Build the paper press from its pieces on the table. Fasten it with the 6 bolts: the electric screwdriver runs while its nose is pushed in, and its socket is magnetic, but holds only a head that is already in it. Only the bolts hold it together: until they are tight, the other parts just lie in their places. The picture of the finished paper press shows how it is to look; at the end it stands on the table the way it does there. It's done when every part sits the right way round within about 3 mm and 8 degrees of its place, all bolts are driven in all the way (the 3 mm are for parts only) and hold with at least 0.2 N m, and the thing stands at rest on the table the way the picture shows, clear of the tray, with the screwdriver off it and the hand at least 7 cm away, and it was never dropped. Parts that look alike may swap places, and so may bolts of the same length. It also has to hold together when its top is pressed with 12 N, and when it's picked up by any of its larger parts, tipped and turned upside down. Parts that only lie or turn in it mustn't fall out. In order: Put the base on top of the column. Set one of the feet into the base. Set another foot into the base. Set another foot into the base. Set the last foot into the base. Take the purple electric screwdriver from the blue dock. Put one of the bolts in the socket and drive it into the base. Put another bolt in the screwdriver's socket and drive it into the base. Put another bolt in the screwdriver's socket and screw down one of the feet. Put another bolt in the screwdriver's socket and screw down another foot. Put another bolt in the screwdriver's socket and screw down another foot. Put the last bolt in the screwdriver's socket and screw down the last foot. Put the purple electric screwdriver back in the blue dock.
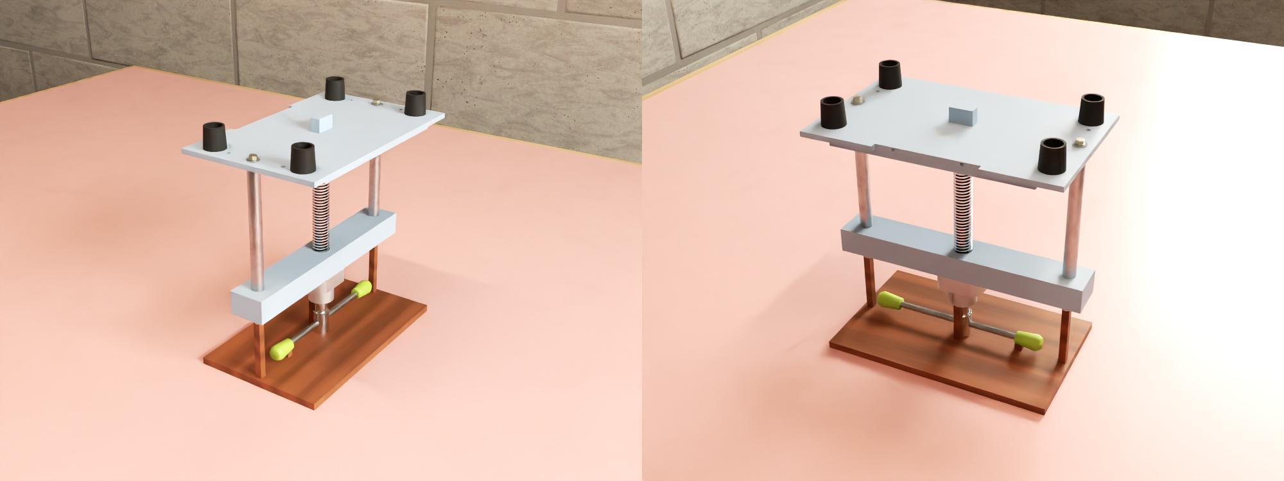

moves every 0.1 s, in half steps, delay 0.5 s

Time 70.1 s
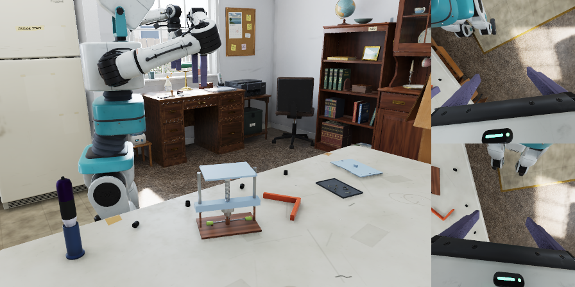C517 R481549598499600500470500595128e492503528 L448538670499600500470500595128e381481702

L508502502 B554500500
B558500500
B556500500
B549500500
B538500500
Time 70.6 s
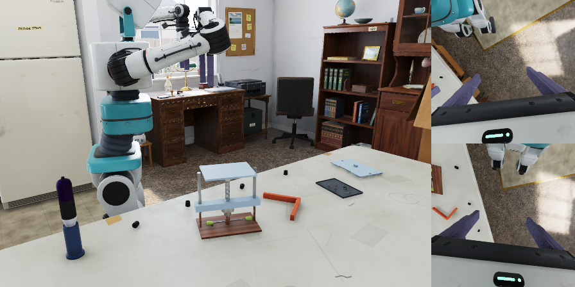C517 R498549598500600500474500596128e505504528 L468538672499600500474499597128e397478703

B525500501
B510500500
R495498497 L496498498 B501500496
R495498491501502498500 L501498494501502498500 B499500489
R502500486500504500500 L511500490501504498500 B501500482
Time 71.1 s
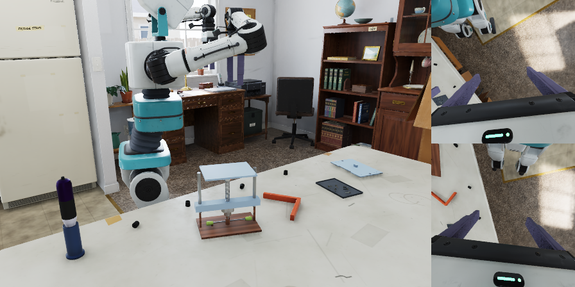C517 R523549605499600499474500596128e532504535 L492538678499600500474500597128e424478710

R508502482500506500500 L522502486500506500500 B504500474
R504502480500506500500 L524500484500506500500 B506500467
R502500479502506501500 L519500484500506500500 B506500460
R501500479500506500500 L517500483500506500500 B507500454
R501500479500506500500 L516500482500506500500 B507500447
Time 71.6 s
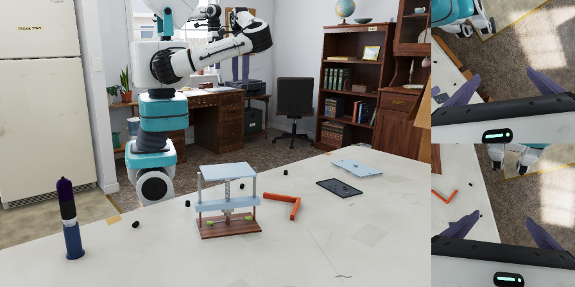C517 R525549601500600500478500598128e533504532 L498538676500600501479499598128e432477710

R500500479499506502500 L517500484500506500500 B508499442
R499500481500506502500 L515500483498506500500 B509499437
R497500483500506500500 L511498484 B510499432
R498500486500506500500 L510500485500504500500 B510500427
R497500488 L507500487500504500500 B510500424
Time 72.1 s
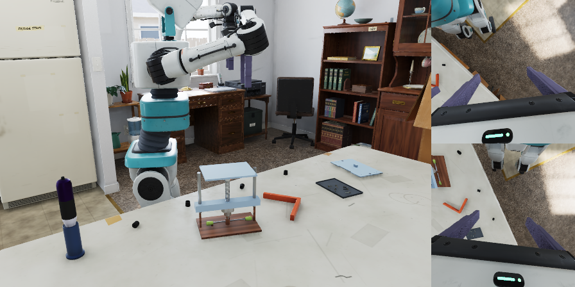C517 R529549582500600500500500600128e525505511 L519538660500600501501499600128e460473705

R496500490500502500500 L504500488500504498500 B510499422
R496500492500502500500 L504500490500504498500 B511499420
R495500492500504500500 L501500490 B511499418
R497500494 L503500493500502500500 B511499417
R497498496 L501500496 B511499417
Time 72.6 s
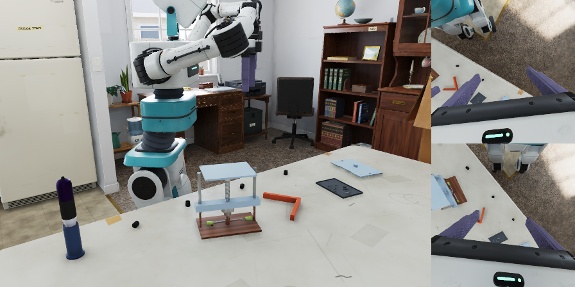C517 R528549553499600501531500595128e504505487 L542538631499600501531500595128e498472691

B511499418
R500500500 B511499420
R502500504 L500500504 B511499422
R504500504498498501500 L502500508500498500500 B510499424
R505500504 L500500509 B509500428
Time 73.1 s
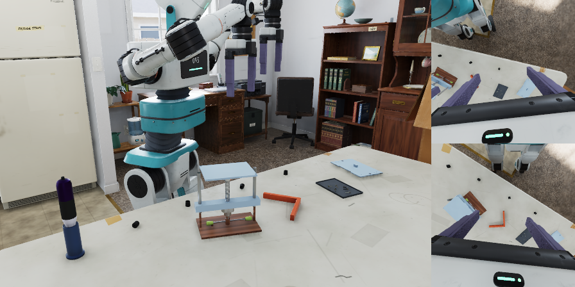C517 R516549525499600501560500580128e474505469 L556538593500600501561499579128e532471664

R506500506500498500500 L500500512500496500500 B509500432
R509500506500496500500 L502500513 B509500436
R511500507500496500500 L504500515498496501500 B508499442
R511500506500496500500 L505500514500496500500 B507499448
R513500507500494500500 L505498517499496499500 B506500454
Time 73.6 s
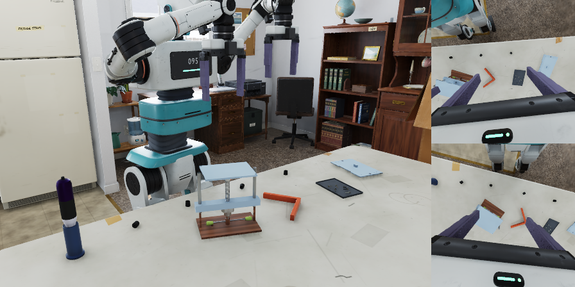C517 R501549504499600501580500559128e444505463 L558538559500600501581499559128e556471633

R516500507500494500500 L506500520499494499500 B505500460
R517500507500496500500 L510502522500494500500 B505500467
R519500508500494500500 L510500522502494501500 B504500474
R519500508500494500500 L509500520500494500500 B503500482
R520500507500494500500 L510500523500494500500 B501500489
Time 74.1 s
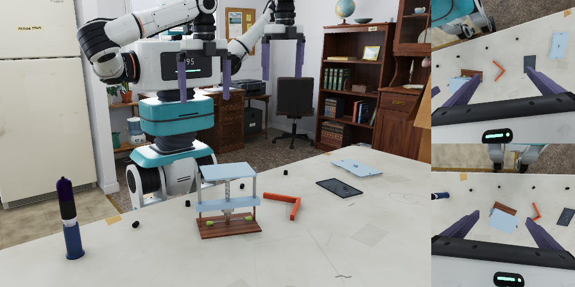C517 R488549493500600501589500545128e424505465 L554538537501600500590499544128e567473611

R520500510498492499500 L511500526500494500500
R518500509498494499500 L511500523500494500500
R515500506500496500500 L507500518500494500500
R509500502 L503500510
R503500500500498500500
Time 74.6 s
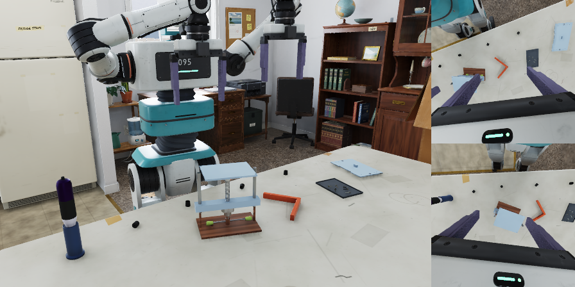C517 R486549491499600501591500541128e420505467 L554538532500600500591499541128e572476605

hold
hold
hold
hold
hold
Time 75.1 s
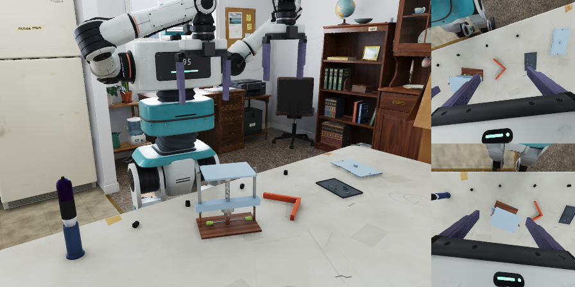C517 R489549492499600501589500545128e423505468 L555538536500600500590500544128e573478609

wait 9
E501504
E505518
E509537
E511545
E509534
hold
hold
hold
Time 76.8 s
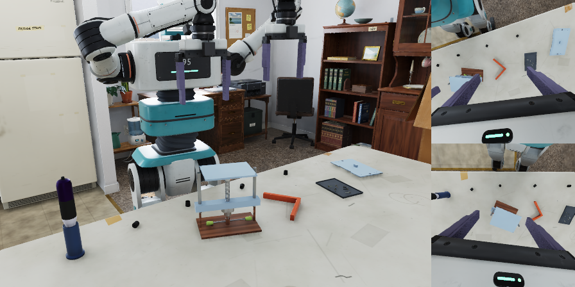C517 R489549492500600501589500545128e423505468 L555538536500600500590500544128e573478609

hold
hold
hold
hold
hold
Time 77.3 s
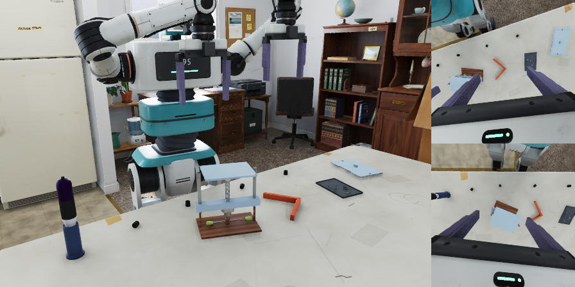C517 R489549492500600501589500545128e423505468 L555538536500600500590500544128e573478609

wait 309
L503500500500498500500
L512498494497492500500
L531494487492480501500
L556490479486464501500e517526517
L584488476480446502500e525540520
L611490477476430504500e527550527
L635496486477418507500e527560530
L658508499477404510500e527570530
L677526520479392514500
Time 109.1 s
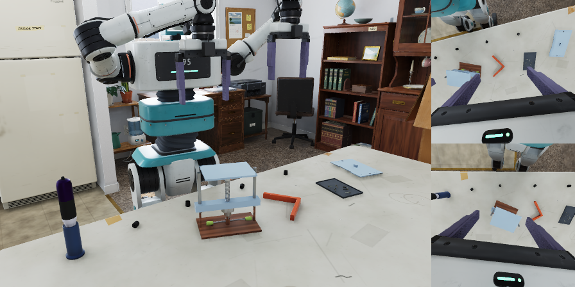C517 R489549492500600501589500545128e423504468 L562537533500600494582503557128e575480610

L685550545481384518500e526588531
L682576568484380520500
L671606590491378524500
L649630608498380524500
L619650620504384524500
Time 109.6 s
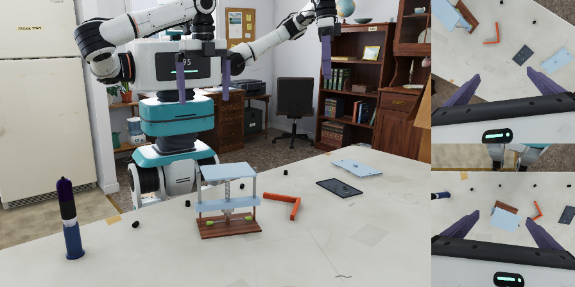C517 R489549492500600501589500545128e423505468 L601538531505597475512524596128e582497618

L588662623508392525500
L558662619512402523500
L531650610516414518500
L509632597519428515500e489564501
L497608580516444513500
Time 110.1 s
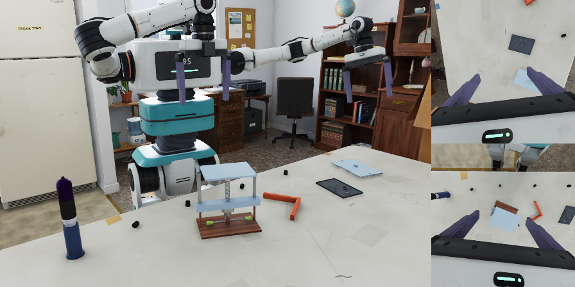C517 R489549492500600501589500545128e423504468 L644568556510597477415521549128e586524624

L492580558514460509500e491540498
L493550538511474506500
L496522515506488502500
hold
L500500500
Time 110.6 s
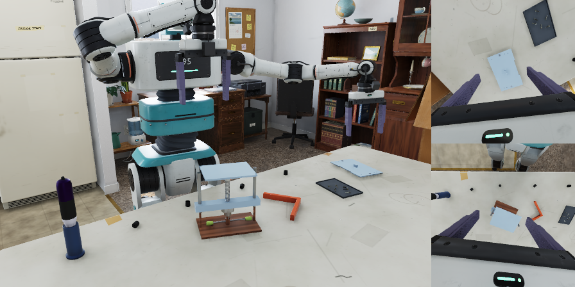C517 R489549492500600501589500545128e423504468 L652607584502600495403501478128e584543624

hold
hold
hold
hold
hold
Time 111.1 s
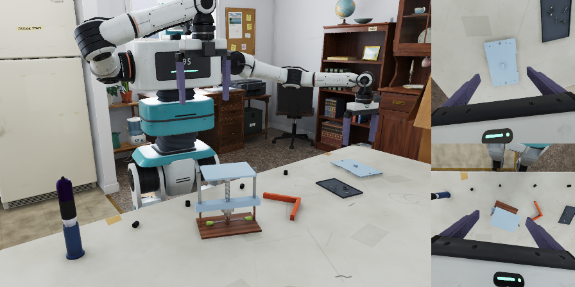C517 R489549492500600501589500545128e423504468 L651613589500600500406500466128e583547624

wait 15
L500502500500500500460
R490510490500510500500e483496499 L500518500500500500460
R478522477500522500500e460490496 L500538500500500500460
R462534461500532500500e438482496 L500554500
R451544450500542500500e428492493 L503562500
R446550443500548500500 L500556500
R447552442500550500500 L500540500498500499460
R444552442500550500500 L502524501498500499460
R444550442500550500500 L502514501500500500460
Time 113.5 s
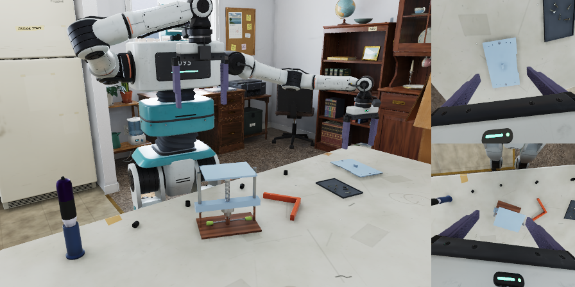C517 R485554487500600500595500531128e415502468 L651620590500600500406500466128e583550623

R446548446500546500500 L500506500501500498477
R454544452500542500500
R465534464500532500500 L500500500
R476522475499520502500e478504505
R487512484499512502500
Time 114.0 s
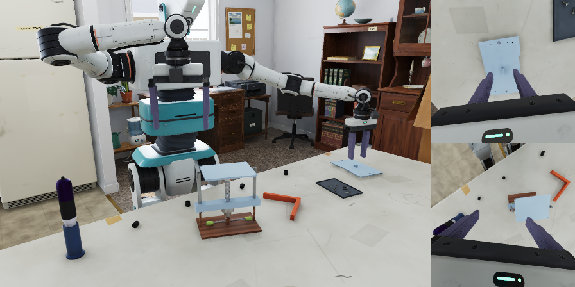C517 R470568472500600501599500485128e396509466 L651630590500600500406500466035e582554620

R492506491500508500500
hold
R498502499
hold
hold
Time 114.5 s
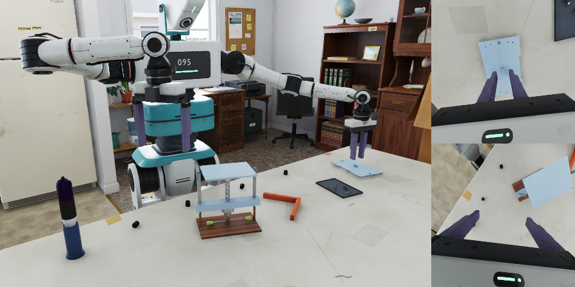C517 R461576463500600501591500459128e387513467 L651631590500600500406500466032e582554621

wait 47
L500514500
L500530500
L499536502
L500530500
L499522502
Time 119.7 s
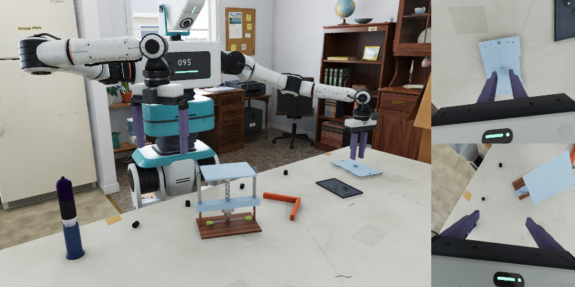C517 R461576463500600501591500458128e387513467 L651631590500600500406500466032e582554621

L502516501
L503510500
L500506500
L498504499
L498504499
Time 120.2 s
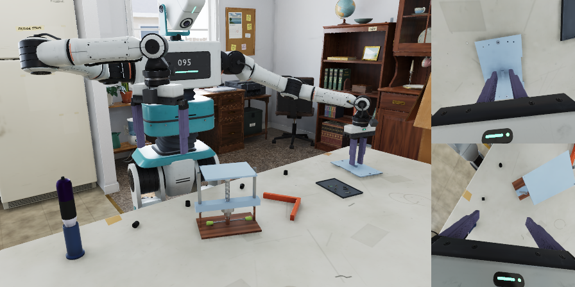C517 R461576463500600501591500458128e387513467 L650639590500600500406500466032e581558618

L500502500
hold
L500500500500500500468
hold
hold
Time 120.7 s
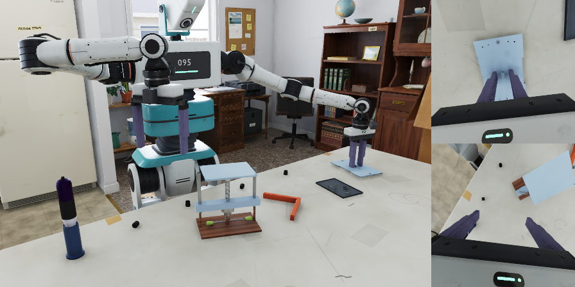C517 R461576463500600501591500458128e387513467 L651640590500600500406500466032e581558618

hold
hold
hold
hold
hold
hold
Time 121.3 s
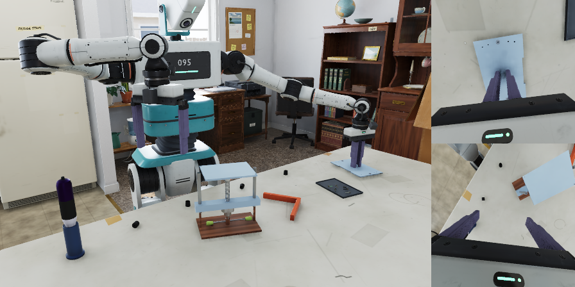C517 R461576463500600501591500458128e387513467 L651640590500600500406501466008e581558618

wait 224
R495510503499500502460 L500486500
R482530509496496502460 L500464500
R470554514494494501460 L498436496500502500500e502476520
R460572521492492501500 L490414487500506500500
R456582526490492502460 L470418473500512500500
R456588526492490504460 L449434458498518499500
R454588525492490504460 L430448446500524500500e486496530
R453588523490490502473 L424452438499526502500
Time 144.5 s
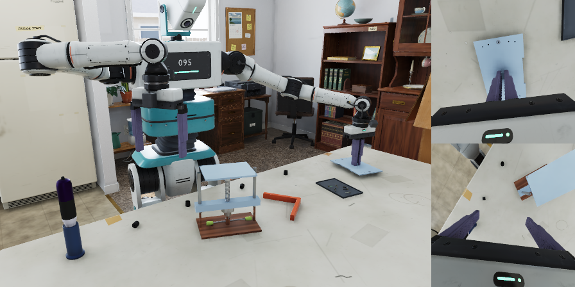C517 R458583465499600498592500460118e384516467 L650634589500600500406500467008e582556620

R453588523490490502500 L422456437499528502500
R453588526492490504500 L421460439499528502500
R457584524492492504500e485532509 L421458439499528502500
R462580521492494504500 L421456436499528502500
R473568514493494502500 L421456436499528502500
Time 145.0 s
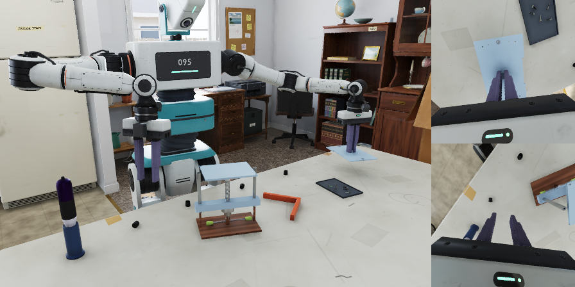C517 R445606471497599489595499469030e375525470 L636618577501600500401501484008e579552628

R487550507 L424456435499528502500
R496532502 L425458437499526502500e520468475
R499518502 L427458438497526500500
R500508500 L427460441497524500500e520488462
R498504499 L430462443499524502500
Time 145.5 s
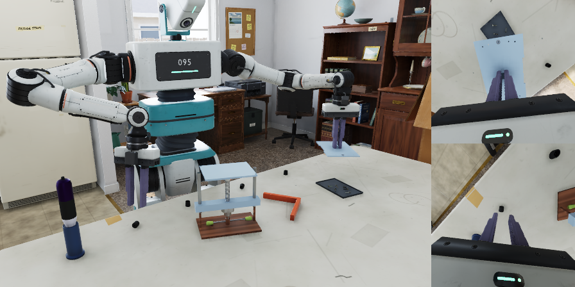C517 R435629477495598482597500476030e371535472 L614608561500600501401500511008e581549628

L431460442499524502500e512534438
L426460435497526500500e511524429
L421464433497528500500e512514422
L419470432499528502500e511506416
L418476433499528502500e508498414
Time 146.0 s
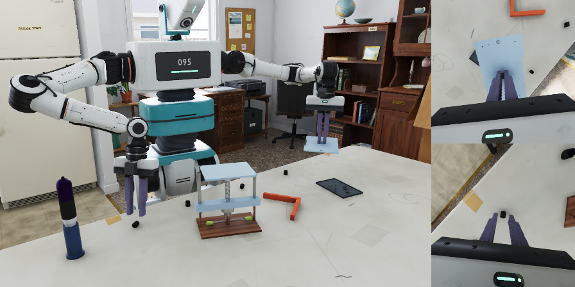C517 R434634477495598481597500476030e372538472 L594598545500600501406500534008e586545618

L418482433499528502500e505492414
L415486433499528502500e501484413
L415488433497526500500e497478412
L416490432497526500500e491470413
L416492432499528502500e487464412
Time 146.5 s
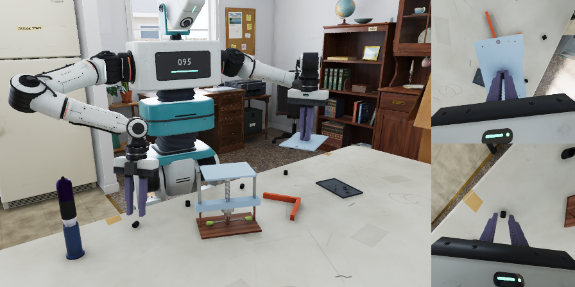C517 R434634477495598481597500476030e372537472 L573591527500600501418499557008e589549596

L416492435499528502500e481456412
L416490435499528502500e475452413
L416488432499528502500e465456413
L418488433497528500500
L416490435497526500500
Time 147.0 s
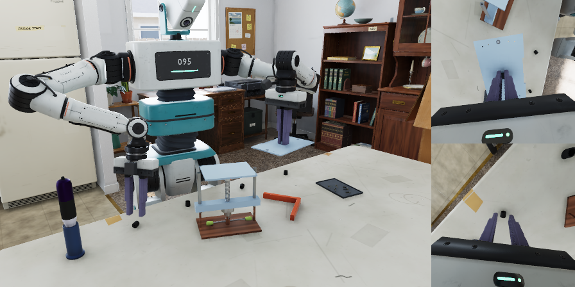C517 R434633477495598481597500476030e372537472 L549589509500600501436499577008e587543571

L416492435499526502500
L416490432499528502500
L419492434497526500500
L427496441497524500500
L450508460497516500500
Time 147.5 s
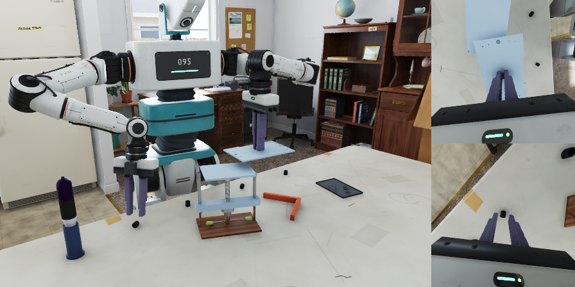C517 R434634477495598481597500476030e372537472 L527588491500600501458499591008e575535547

L475520480497508500500
L492522494
L497512500
hold
hold
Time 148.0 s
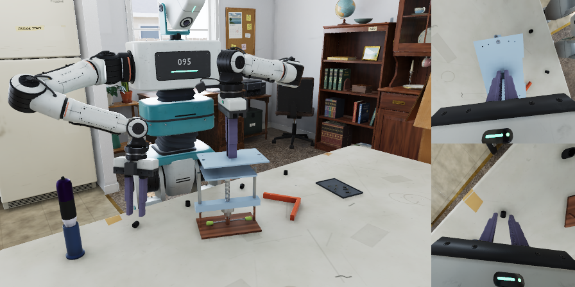C517 R434634477495598481597500476030e372537472 L507588475500600501479500598008e558533530

L500496500
hold
hold
hold
hold
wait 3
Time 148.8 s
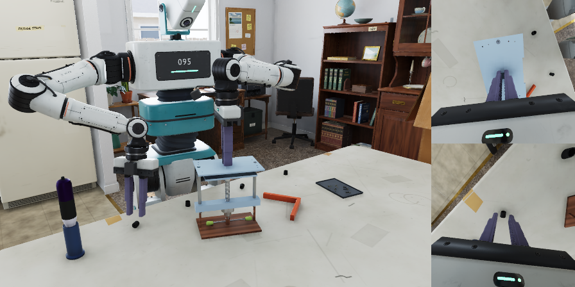C517 R434634477495598481597500476030e372537472 L506592474500600500480500598008e557535530

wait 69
L500498500
L500504500
L500508500500498500500
L500508500
L500506500
L499504502
L499502502
hold
L500500500
hold
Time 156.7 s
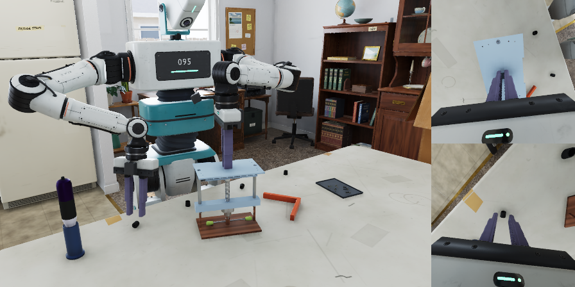C517 R434634477495598481597500476030e372537472 L506595474500600500479500598008e557536530

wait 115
R500504500
R500518500
R500530500
R501528498
R500524500
R500518500
R500512500
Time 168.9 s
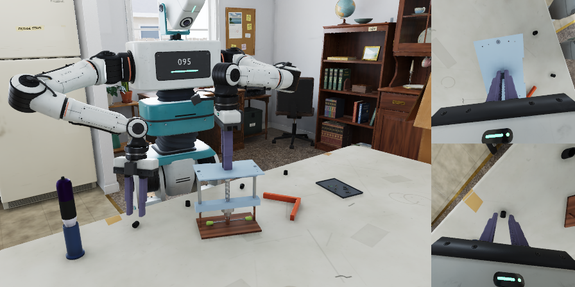C517 R434634477495598481597500476030e372538472 L506595474500600500479500598008e557537530

R500508500
hold
R500502500
R500502500500500500470
hold
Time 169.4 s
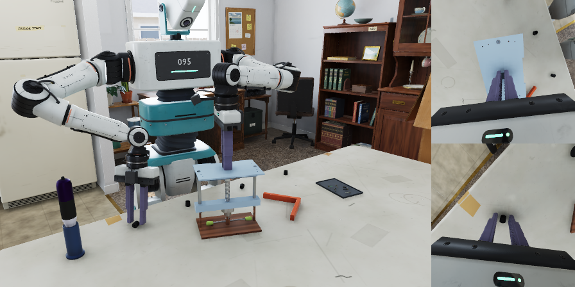C517 R434641477495598481597500476030e374541472 L506595474500600500479500598008e557537530

hold
hold
hold
hold
hold
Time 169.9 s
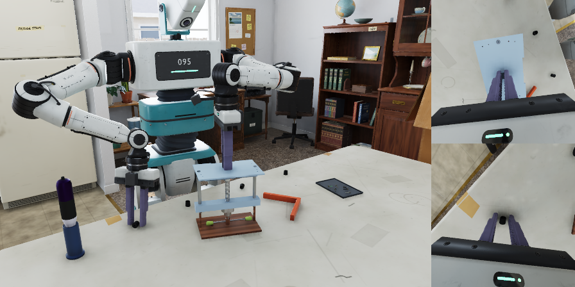C517 R434642477495598481597500476030e374542472 L506595474500600500479500598008e557537530

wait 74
L500504500500500500522
hold
hold
hold
hold
hold
R502490501 L500490503
R502468501 L500466503
R506444502507500498500 L503452515500494500500
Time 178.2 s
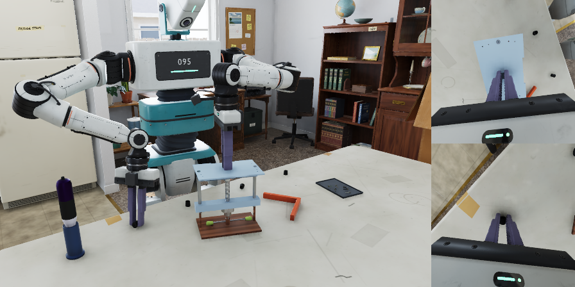C517 R434642477495598481597500476016e374542472 L506596474500600500479500598030e557537530

R516428503519502490500 L510458544503482500500e530470517
R532424505534506484500e464454512 L519478572503470500500e548472533
R548428511546508478500 L523496586503462500500
R561430511555508473500 L524510594504460498500
R561432514558508470500 L525518600506460499500
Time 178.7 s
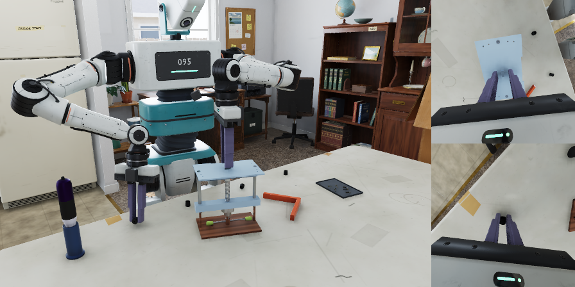C517 R435635477496598483597500476016e372538472 L506590476500600500478500597030e558534530

R561426511558510470500 L521524597506458499500
R561426514558510473500 L521542592506458499500
R562428512561508475500 L520560580504458498500
R568432509561506475500 L519570572505458497500
R573438508561504475500 L514574568505460497500
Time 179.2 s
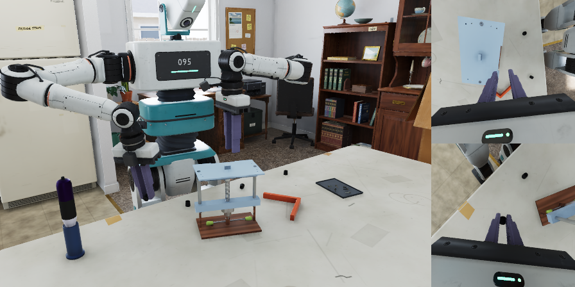C517 R448616480518595525594491467016e366530475 L512589499501600502447499585030e572532542

R577446506562504478500 L514576568504460498500
R579450505560504480500 L515576567503460497500
R577454503558502480500e588552487 L517576565503460497500
R564468500548502482500 L515574561503462497500
R541494500532502490500 L513570554503466497500
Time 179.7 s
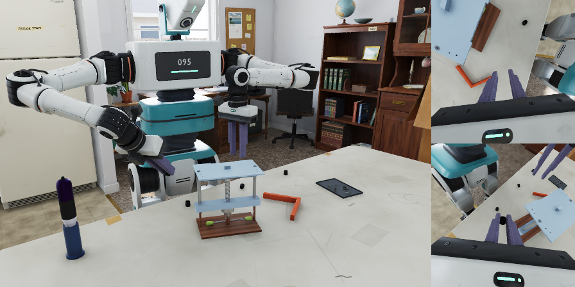C517 R466596482540561568589491456016e375537470 L517605521501600505418498558030e581541556

R520510501517502495500 L508562540503476497500
R507514501 L502548523501488498500
R503510500 L501534508500496500500
R500506500500500500500 L500520500
L501510498
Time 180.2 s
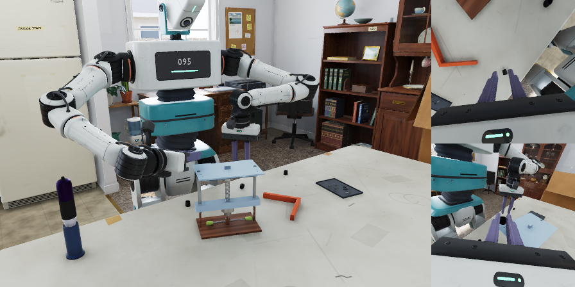C517 R484587483548517586588499452016e396550468 L522625538502600508403500525030e584551571

hold
hold
hold
hold
hold
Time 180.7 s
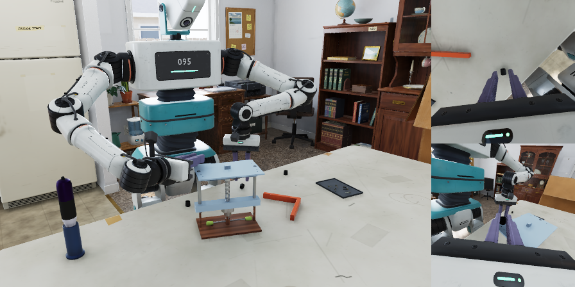C517 R485589483548514586587499451016e398552468 L522634541502600509402500519030e584555574

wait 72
R500506500
R499512502
R500514503
R500510500
R500506500
R500504500
R500504500
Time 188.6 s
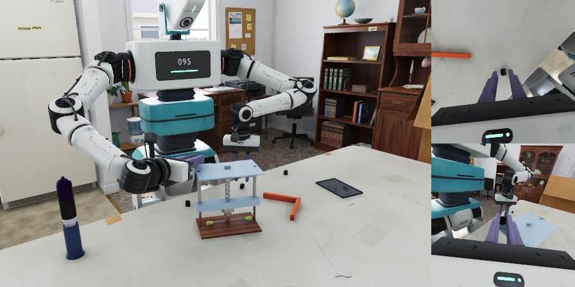C517 R485590483548514586587499451016e398553468 L522634541502600509402500519030e584555574

hold
R500502500
hold
hold
hold
